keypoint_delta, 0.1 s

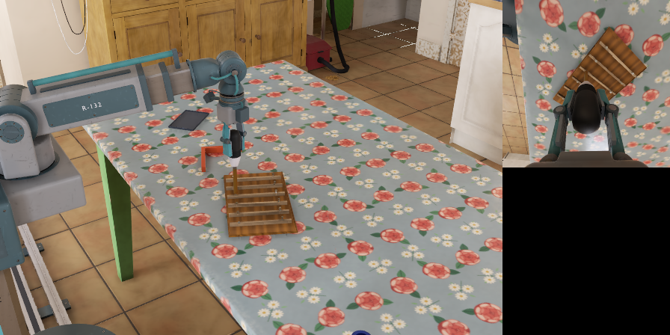R -60 744 1411, 0 100 0, 69 0 73, 36. Base. Camera 914, -1 50 87, 100 2 0

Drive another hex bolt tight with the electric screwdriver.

R500503500511499511489499489
